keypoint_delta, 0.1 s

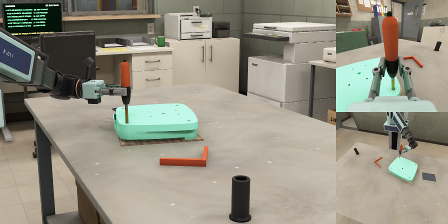R -145 300 1558, 96 0 -29, -29 0 -96, 30. Base. Camera 473, 0 23 97, 100 1 0

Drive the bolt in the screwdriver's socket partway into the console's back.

R499500500498500491503500510 B500500500
